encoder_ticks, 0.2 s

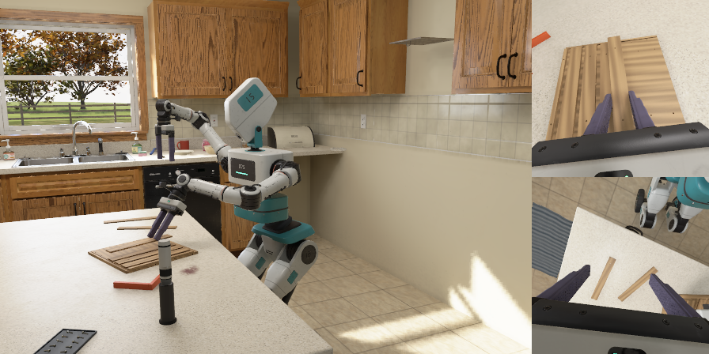R joints -13 136 37 90 -44 104 -154, 382 -334 312, 0 0 -100, 1 100 0, 128. L joints 78 21 -75 86 -140 86 69, 656 103 54, 63 10 -77, 15 -99 0, 37. Torso joints 199. Base. Camera 1419 1852 594, -60 -78 -16, -79 61 -1
1906,3592,2467,3070,1545,3226,300,128,2931,2285,1199,3032,456,3030,2838,37,199,0,0,2048

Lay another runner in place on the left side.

1906,3591,2467,3070,1546,3226,300,128,2922,2267,1193,3005,447,3000,2827,0,199,0,0,2048
